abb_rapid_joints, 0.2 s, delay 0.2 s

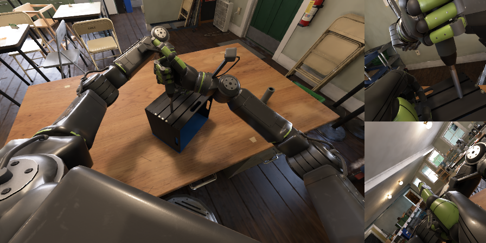R joints 61 8 -65 93 136 -26 17, 352 221 399, -72 68 10, 69 70 17, 0, tips 64 95 80, 22 34 62, 5 32 58, -11 29 54, -28 42 70. L joints 70 33 -54 61 120 -108 -66, 472 173 232, -36 -17 -92, 26 93 -27, 2, tips 17 -34 106, 18 -60 108, 6 -43 74, -10 -40 66, -21 -39 59. Torso joints 409. Base. Camera 93 27 608, 56 20 -81, 35 -94 0
T_ROB_R: MoveAbsJ [61.4,8.4,-65.4,93.2,135.7,-26.5,17.3], vmax, fine, tool0;
T_ROB_R: g_MoveTo 0.0;
T_ROB_R: Set_thumb [64.4,95.0,80.0];
T_ROB_R: Set_index [21.7,34.3,62.5];
T_ROB_R: Set_middle [5.5,31.8,57.8];
T_ROB_R: Set_ring [-11.4,28.8,53.7];
T_ROB_R: Set_little [-28.3,42.2,70.1];
T_ROB_L: MoveAbsJ [70.2,32.9,-53.8,61.3,119.9,-107.6,-65.9], vmax, fine, tool0;
T_ROB_L: g_MoveTo 2.3;
T_ROB_L: Set_thumb [17.4,-34.2,106.0];
T_ROB_L: Set_index [18.3,-59.8,108.1];
T_ROB_L: Set_middle [6.4,-43.3,73.7];
T_ROB_L: Set_ring [-9.8,-40.4,65.6];
T_ROB_L: Set_little [-21.1,-39.1,59.4];
Set_torso [408.8];
Set_base [0.0,0.0,0.0];

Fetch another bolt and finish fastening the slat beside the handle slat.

T_ROB_R: MoveAbsJ [60.0,8.1,-64.8,92.6,135.7,-27.2,16.1], vmax, fine, tool0;
T_ROB_R: Set_thumb [63.9,95.2,80.0];
T_ROB_R: Set_index [21.7,35.7,61.7];
T_ROB_R: Set_middle [5.4,35.3,56.1];
T_ROB_R: Set_ring [-12.0,31.8,49.9];
T_ROB_R: Set_little [-28.3,42.2,68.5];
T_ROB_L: MoveAbsJ [70.3,32.8,-53.8,61.1,119.9,-107.6,-66.0], vmax, fine, tool0;
T_ROB_L: g_MoveTo 2.7;
T_ROB_L: Set_thumb [17.4,-34.3,106.0];
T_ROB_L: Set_index [18.3,-59.5,108.0];
T_ROB_L: Set_middle [6.4,-43.3,73.9];
T_ROB_L: Set_ring [-9.9,-40.4,65.0];
T_ROB_L: Set_little [-20.8,-39.0,59.4];
Set_base [0.1,-0.1,0.0];
